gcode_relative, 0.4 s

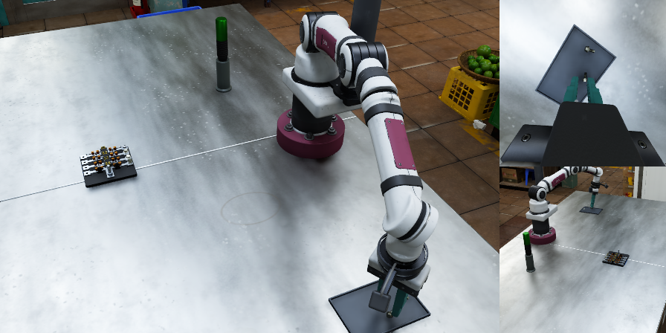R 120 517 35, -15 -9 -98, -51 86 -1, 16. Camera 518 875 728, -29 -72 -63, -93 37 0

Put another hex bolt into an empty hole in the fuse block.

G91 G1 X-0.9 Y1.7 Z-1.3 A0.0 B-0.3 C0.6 S15.5
